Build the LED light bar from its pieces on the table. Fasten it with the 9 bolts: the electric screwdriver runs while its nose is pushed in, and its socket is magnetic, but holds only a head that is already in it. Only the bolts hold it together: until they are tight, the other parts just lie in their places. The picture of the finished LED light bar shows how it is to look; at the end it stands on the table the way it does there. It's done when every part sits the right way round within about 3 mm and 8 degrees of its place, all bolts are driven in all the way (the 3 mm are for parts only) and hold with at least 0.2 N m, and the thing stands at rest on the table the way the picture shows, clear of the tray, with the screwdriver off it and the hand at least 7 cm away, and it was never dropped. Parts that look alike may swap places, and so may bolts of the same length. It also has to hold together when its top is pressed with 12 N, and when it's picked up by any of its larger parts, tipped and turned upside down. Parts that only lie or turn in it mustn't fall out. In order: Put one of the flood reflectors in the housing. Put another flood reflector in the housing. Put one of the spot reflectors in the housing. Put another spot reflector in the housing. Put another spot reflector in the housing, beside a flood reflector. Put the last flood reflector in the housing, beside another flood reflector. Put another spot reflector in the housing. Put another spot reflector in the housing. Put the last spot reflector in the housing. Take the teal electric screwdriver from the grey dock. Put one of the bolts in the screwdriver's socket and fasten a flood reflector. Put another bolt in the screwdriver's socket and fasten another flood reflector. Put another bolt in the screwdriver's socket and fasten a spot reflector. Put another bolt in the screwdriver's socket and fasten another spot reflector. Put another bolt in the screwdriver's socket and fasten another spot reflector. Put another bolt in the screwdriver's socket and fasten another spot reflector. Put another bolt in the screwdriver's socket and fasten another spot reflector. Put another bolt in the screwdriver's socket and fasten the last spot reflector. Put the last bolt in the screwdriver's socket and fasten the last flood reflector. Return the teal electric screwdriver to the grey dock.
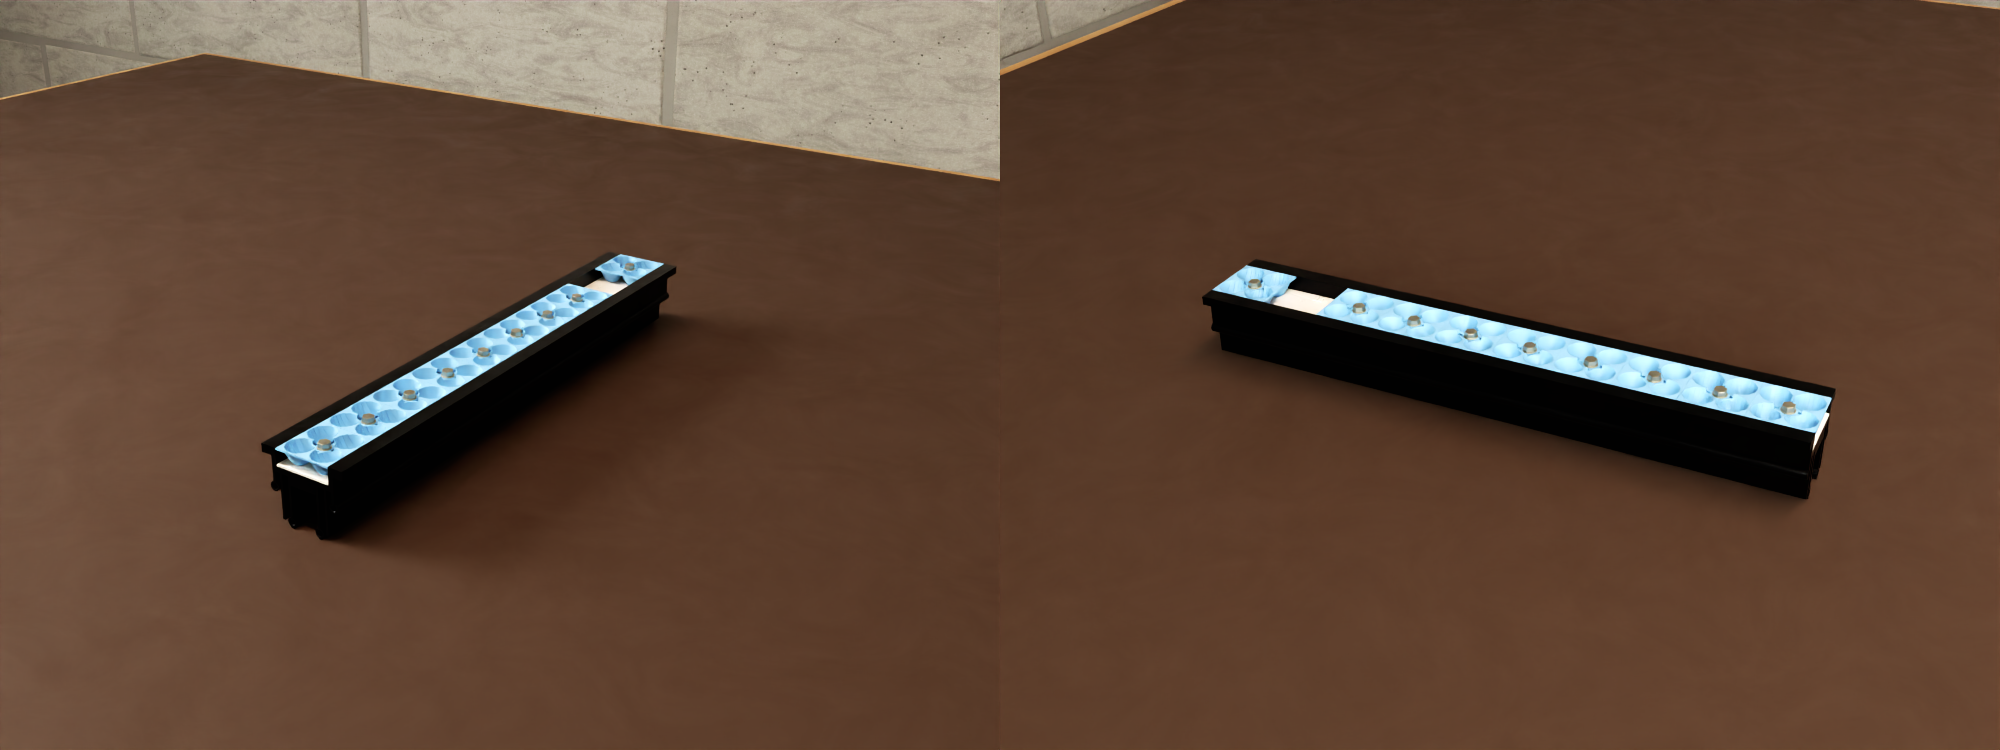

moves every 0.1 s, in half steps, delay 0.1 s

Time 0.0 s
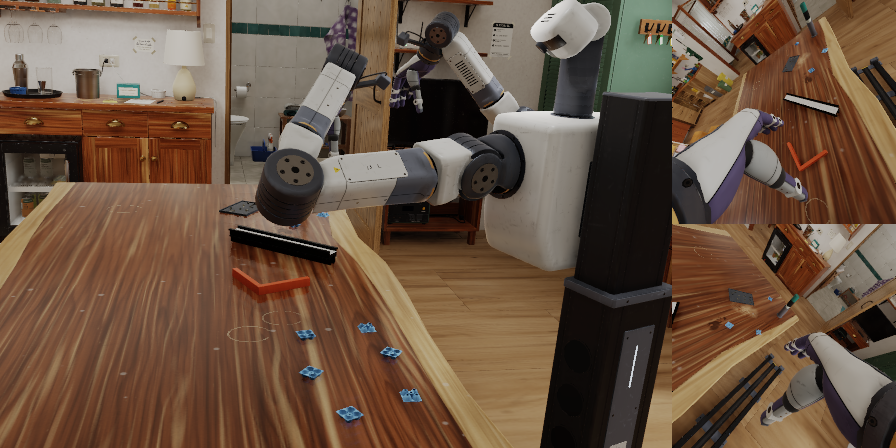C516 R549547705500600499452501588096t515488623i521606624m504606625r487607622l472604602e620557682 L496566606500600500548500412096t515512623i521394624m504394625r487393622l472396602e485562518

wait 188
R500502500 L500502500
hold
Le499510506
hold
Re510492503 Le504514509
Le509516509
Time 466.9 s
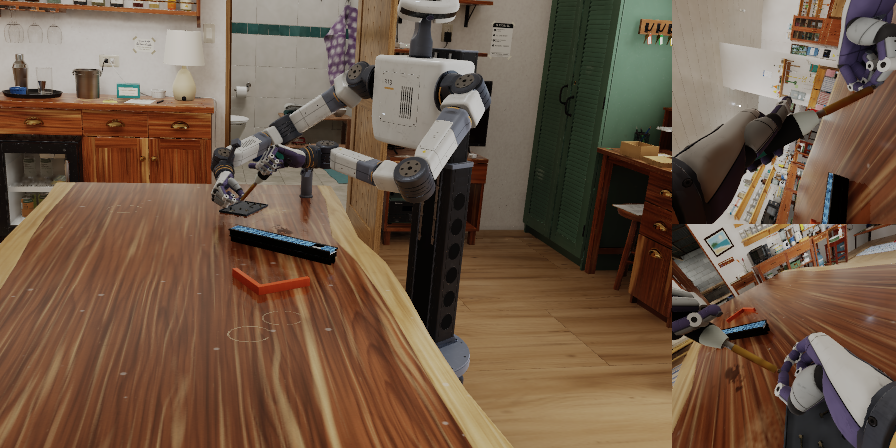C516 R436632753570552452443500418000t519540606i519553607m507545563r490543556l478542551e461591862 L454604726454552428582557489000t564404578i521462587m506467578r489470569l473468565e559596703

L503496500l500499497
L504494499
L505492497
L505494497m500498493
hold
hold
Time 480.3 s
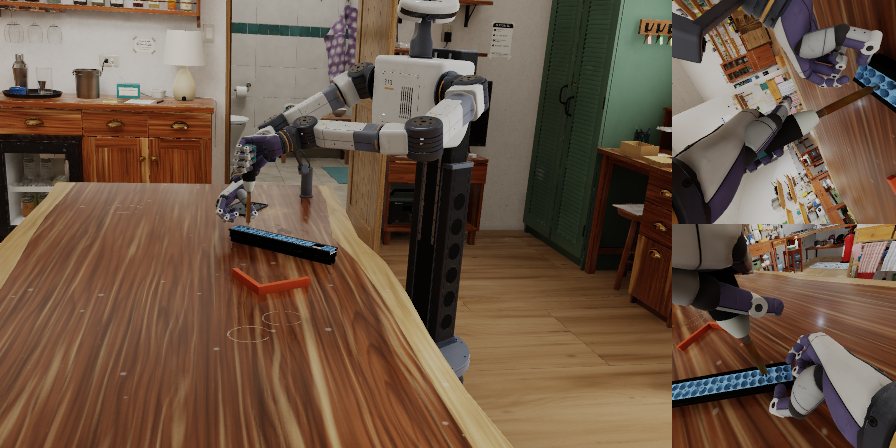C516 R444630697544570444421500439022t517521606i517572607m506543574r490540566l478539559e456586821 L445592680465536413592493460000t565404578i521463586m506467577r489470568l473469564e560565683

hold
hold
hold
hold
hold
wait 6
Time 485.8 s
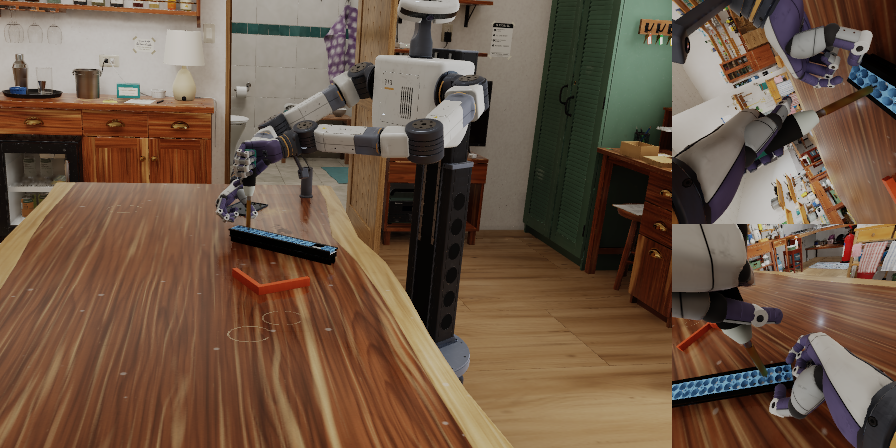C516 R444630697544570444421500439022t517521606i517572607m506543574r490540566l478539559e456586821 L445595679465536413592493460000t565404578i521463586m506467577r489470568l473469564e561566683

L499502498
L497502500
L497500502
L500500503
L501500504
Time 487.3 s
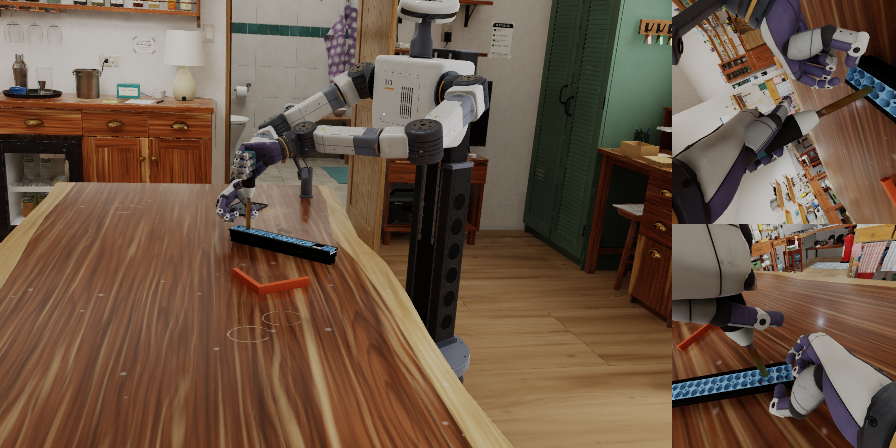C516 R444630697544570444421500439022t517521606i517572607m506543574r490540566l478539559e456586821 L445596679466537413592492461000t565404578i521463586m505467577r489470568l473469564e560567683

R500500500 L503500500
hold
L499500498
hold
Ll500499497
hold
Le514624554
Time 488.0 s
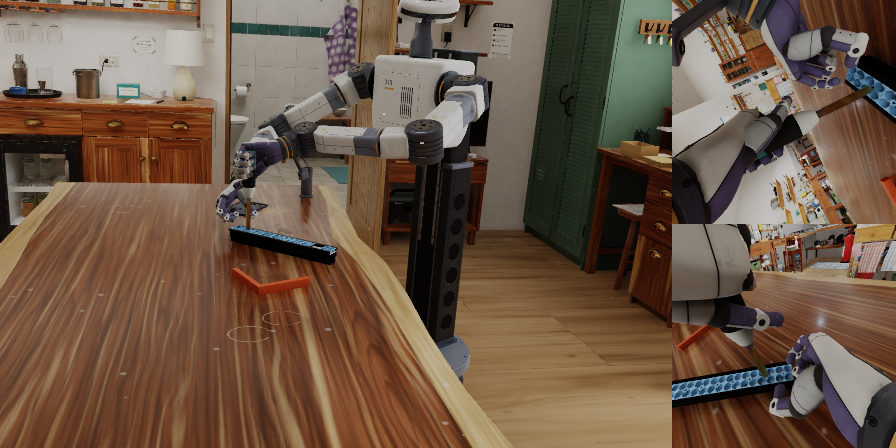C516 R444630697544570444421500439022t517521606i517572607m506543574r490540566l478539559e456586821 L445596679466536413592493461000t565404578i521463586m505467576r489470568l473469564e560567683

hold
hold
Lr500498495
Li500501495
hold
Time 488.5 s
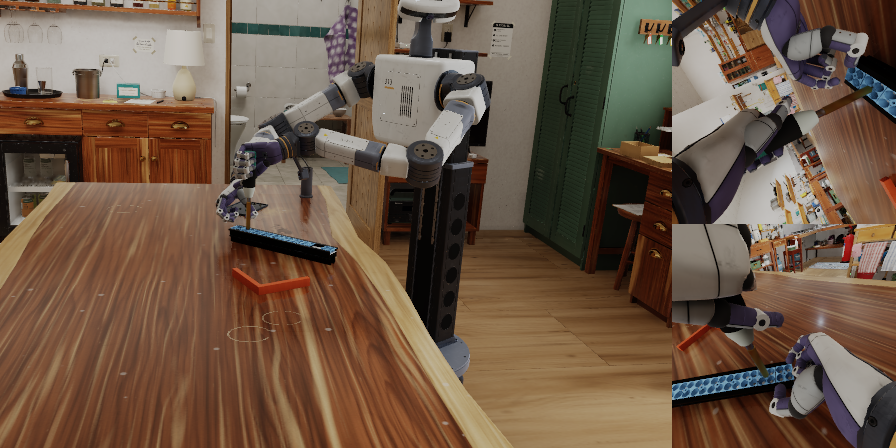C516 R444630697544570444421500439022t517521606i517572607m506543574r490540566l478539559e457585821 L445596679466536413592493460000t565404578i521463586m505467576r489470568l473469564e562582690

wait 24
L503498500
L504500499
L502500496
L499500496
L497498495
L495500496
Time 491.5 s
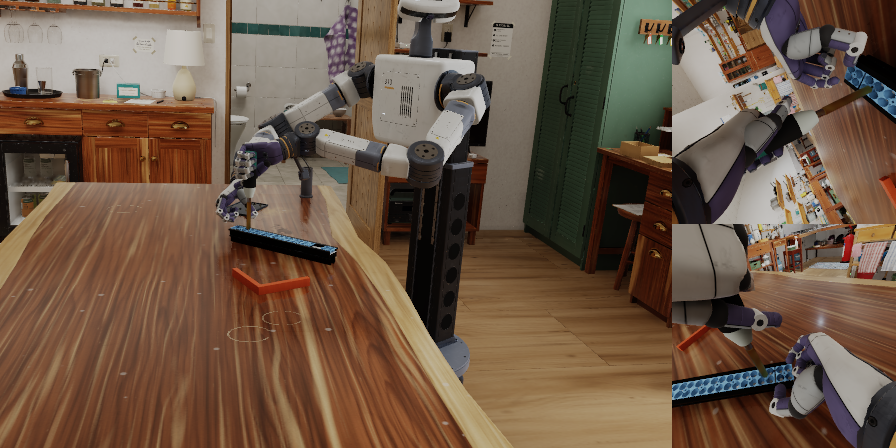C516 R444630697544570444421500439022t517521606i517572607m506543574r490540566l478539559e457585821 L445596679466537413592493461000t565404578i521463586m505467576r489470568l473469564e562582690

L496500501
L499500506
L503498508
L505498504
L506498501
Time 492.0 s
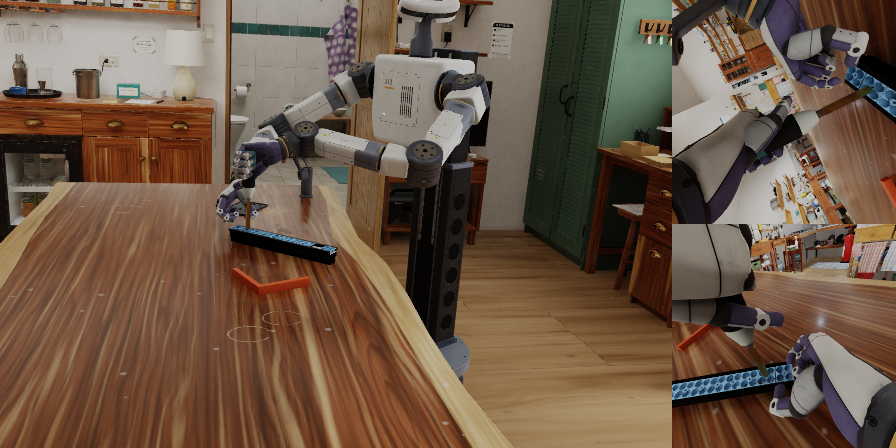C516 R444630697544570444421500439022t517521606i517572607m506543574r490540566l478539559e457585821 L445596679466537413592492461000t565404578i521463586m505467576r489470568l473469564e562582690

L505500497
L501500494
L495502493
L493500497l500499497
L494500502
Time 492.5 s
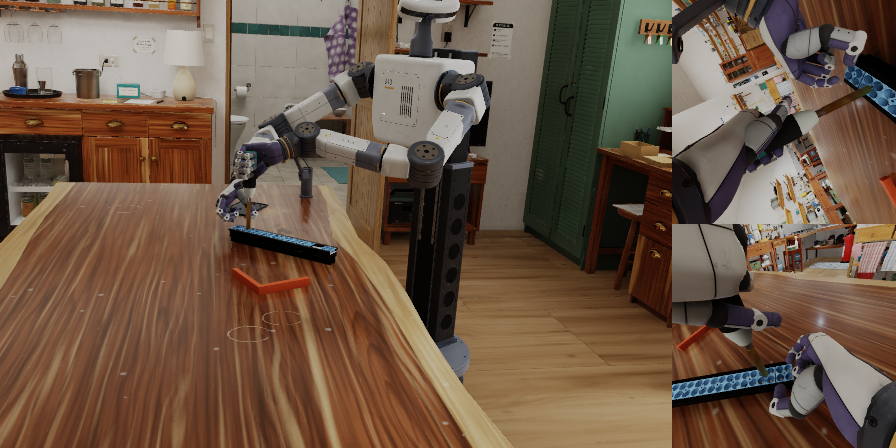C516 R444630697544570444421500439022t517521606i517572607m506543574r490540566l478539559e457585821 L445596679466536413592493461000t565404578i521463585m505467576r489470568l473469564e562583690

L497500507
L502500506
L506500505m500498493
L507500500
L507500495
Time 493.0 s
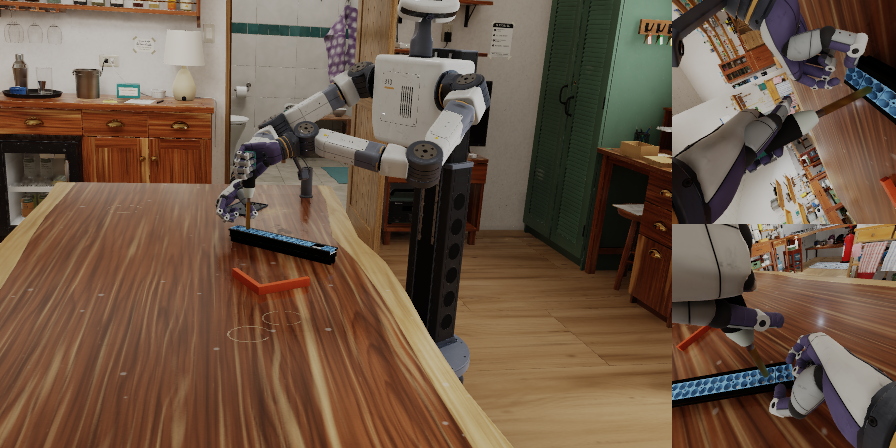C516 R444630697544570444421500439022t517521606i517572607m506543574r490540566l478539559e457585821 L445596679466536413592492460000t565404578i521463585m505467576r489470568l473470563e562583690

L501500492
L495500493
L496500498
L498500501
L500500503
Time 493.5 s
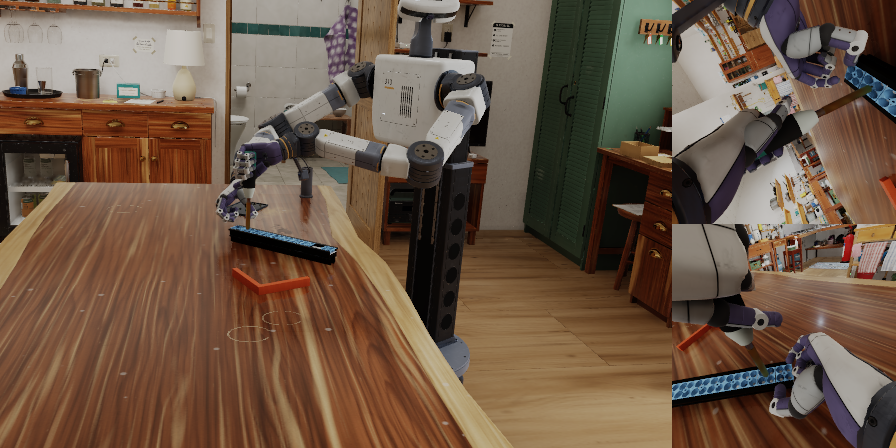C516 R444630697544570444421500439022t517521606i517572607m506543574r490540566l478539559e457585821 L445596679466537414592493461000t565403578i521463585m505468576r489470568l473470563e562583690

hold
hold
hold
Le500564544
hold
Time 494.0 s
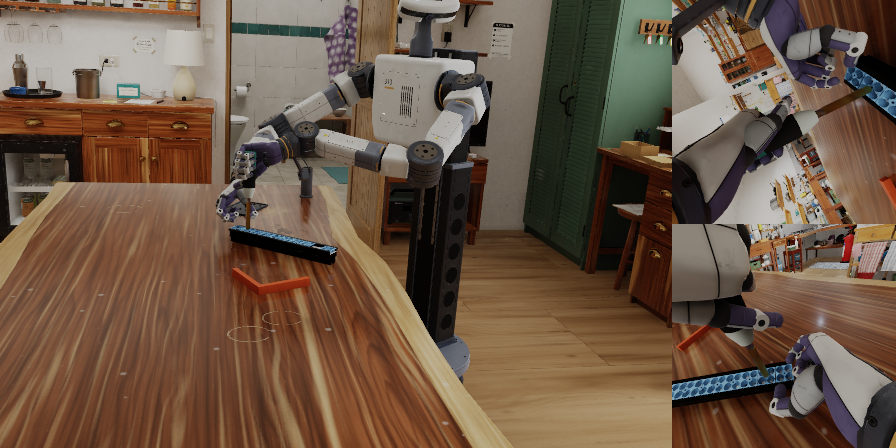C516 R444630697544570444421500439022t517521606i517572607m506543574r490540566l478539559e457585821 L445596679466536413592492460000t565404578i521463585m505468576r489470568l473470563e562583690

hold
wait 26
L500502500
L500504500
L500506500
L499508498
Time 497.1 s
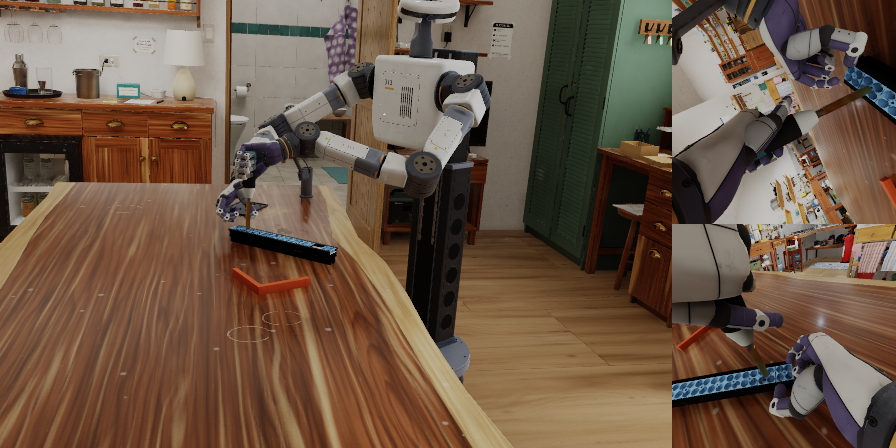C516 R444630697544570444421500439022t517521606i517572607m506543574r490540566l478539559e456586821 L445596679466537414592493460000t565404578i521463585m505468576r489470568l473470563e562591696

hold
L500508497
hold
L500508497
hold
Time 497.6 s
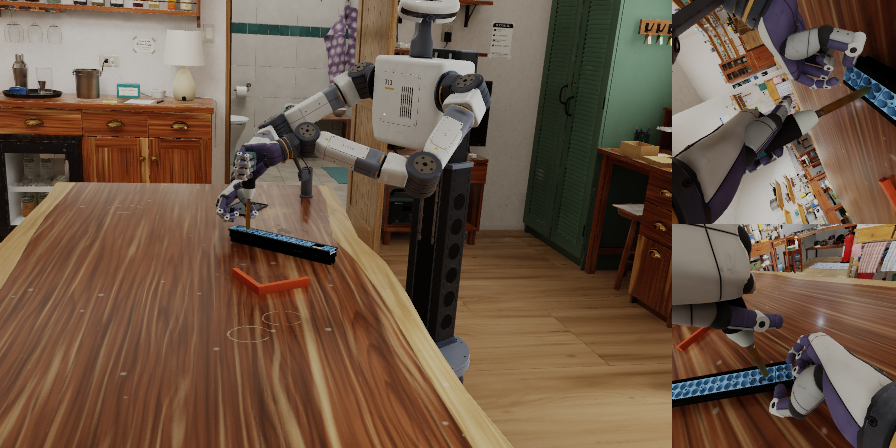C516 R444630697544570443421500439022t517521606i517572607m506543574r490540566l478539559e456586821 L445596679466537414592493460000t565404578i521463585m505468576r489470568l473470563e562591696

L499508498
L499508498
L499508498
hold
L499508498
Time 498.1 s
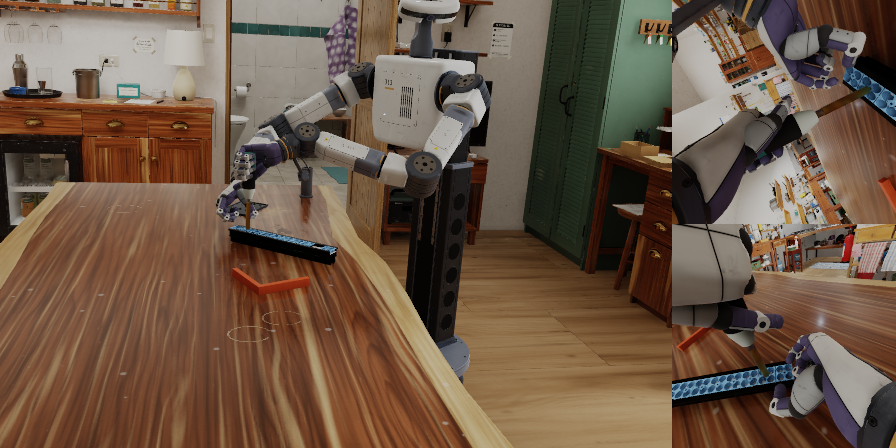C516 R444630697544570443421500439022t517521606i517572607m506543574r490540566l478539559e456586821 L445597679466537414592493460000t565404578i521463585m505468576r489470568l473470563e562591696

hold
hold
L500510497
hold
hold
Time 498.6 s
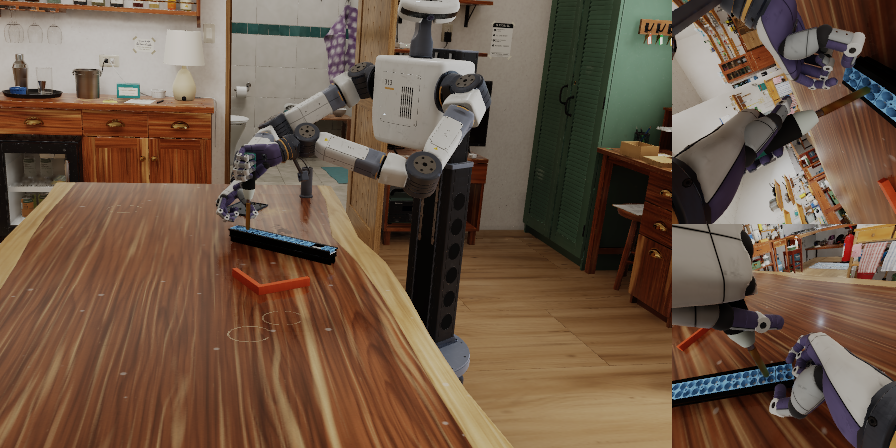C516 R444630697544570443421500439022t517521606i517572607m506543574r490540566l478539559e456586821 L445597679466537414591493460000t565404578i521463585m505468576r489470568l473470563e562591696

hold
hold
L500508500
hold
L499508498
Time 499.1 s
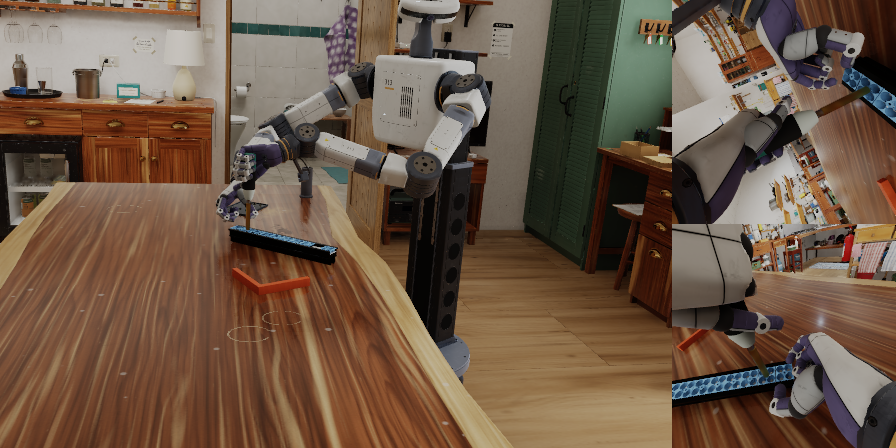C516 R444630697544570443421500439022t517521606i517572607m506543574r490540566l478539559e456586821 L445597679466537414592493460000t565404578i521463585m505468576r489470568l473470563e562591696

L499510498
hold
hold
hold
hold
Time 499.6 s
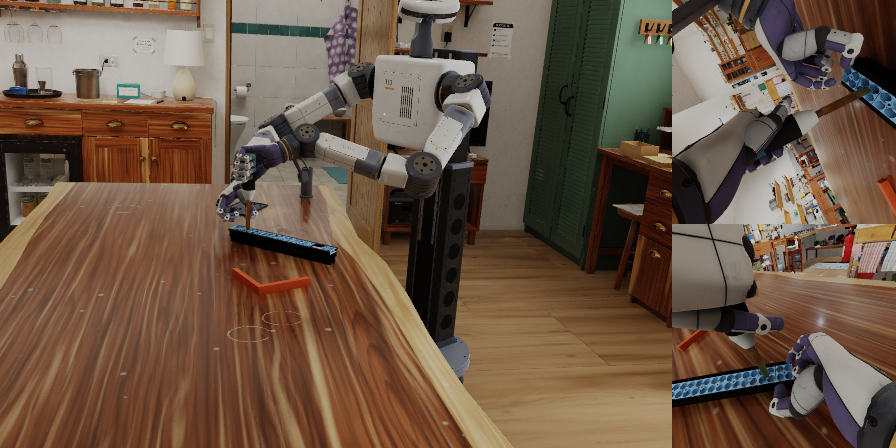C516 R444630697543570443421500439022t517521606i517572607m506543574r490540566l478539559e456586821 L445598679466537414592493460000t565404578i521463585m505468576r489470568l473470563e562591696

hold
hold
hold
hold
L500510497
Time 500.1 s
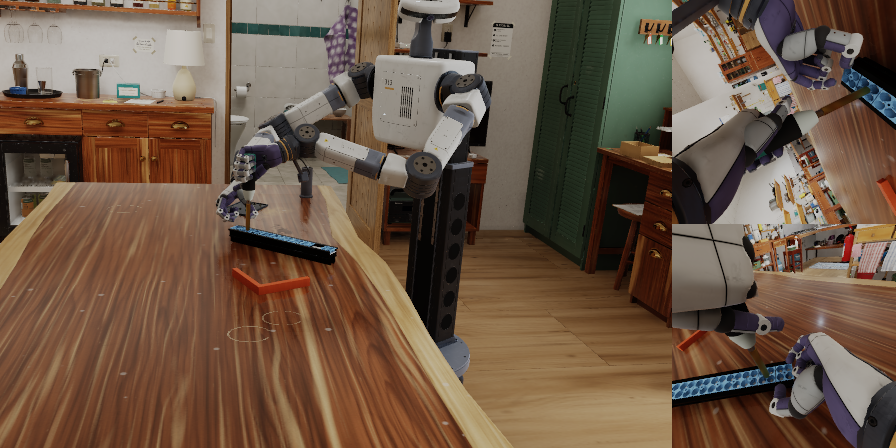C516 R444630697544570443421500439022t517521606i517572607m506543574r490540566l478539559e456586821 L445598679466537414592493460000t565404578i521463585m505468576r489470568l473470563e562591696

hold
hold
L499508498
hold
hold
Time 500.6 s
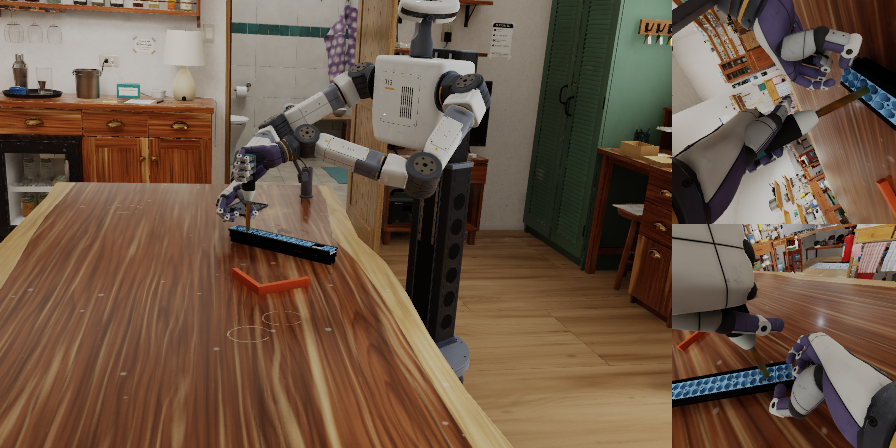C516 R444630697543570443421500439022t517521606i517572607m506543574r490540566l478539559e456586821 L445598679466537414592493460000t565404578i521463585m505468575r489470568l473470563e562591696

Lm500498493
Li500501495m500498493r500498495l500499497
L500508497
hold
hold
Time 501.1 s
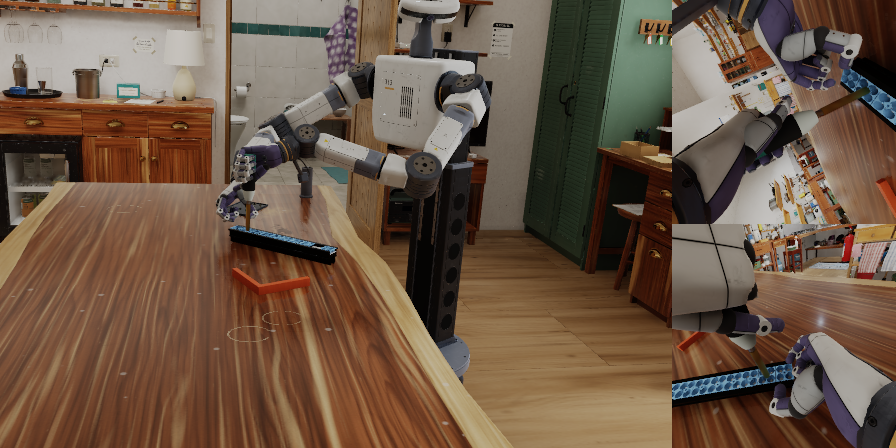C516 R444630697543570443421500439022t517521606i517572607m506543574r490540566l478539559e456586821 L445598679466537414592493460000t565404578i521464585m505468575r489470567l474470563e562591696

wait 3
Le499550550
hold
hold
Lm500498493r499498495l500499497
Li501501495
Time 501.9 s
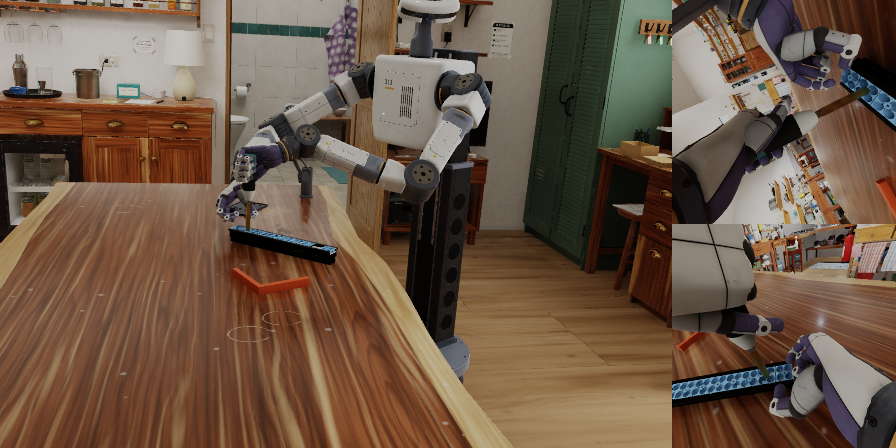C516 R444630698544570443421500439022t517521606i517572607m506543574r490540566l478539559e456586821 L445598679466537414592493461000t564403578i521464584m505469574r489471566l474471562e561597702

hold
hold
hold
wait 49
R496500501 L499508498
R489496505 L500506500
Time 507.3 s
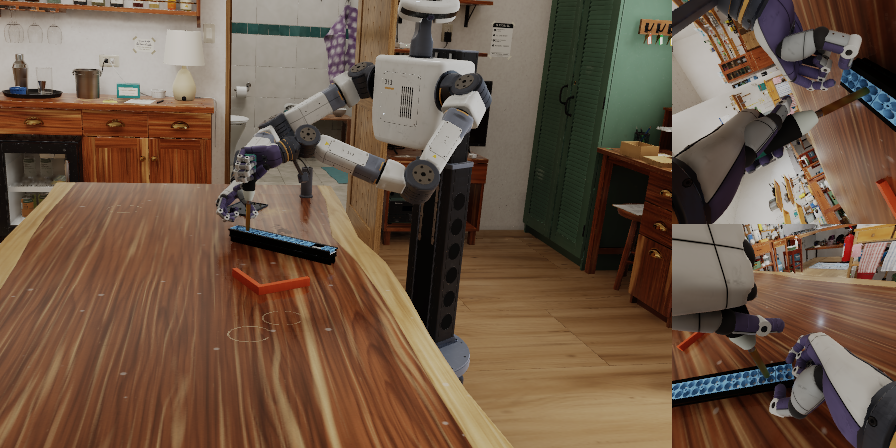C516 R444630697543570443421500439022t517521606i517572607m506543574r490540566l478539559e456586821 L445598679466537414592493460000t565404578i521464584m505469574r489471566l474471562e562597702

R479490515 L502504499498500501500
R469480525 L505500497501500504500
R461474538503502500500t501509500i501491500e477474533 L513500494504500509500
R463470551504502502500t501512500i501488500 L521504488507500517500
R468472565509502506500 L527508483511500522500
